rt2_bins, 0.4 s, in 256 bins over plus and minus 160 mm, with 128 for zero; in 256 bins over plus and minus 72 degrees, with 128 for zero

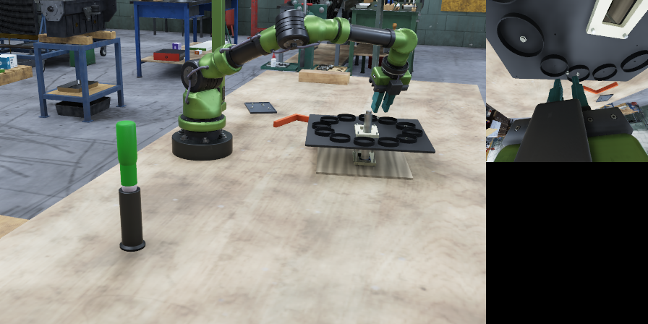R 464 182 128, -22 40 -89, -87 -49 0, 21. Camera 563 -1418 504, -28 90 -33, 95 30 1

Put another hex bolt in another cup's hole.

0 126 128 126 105 114 178 198
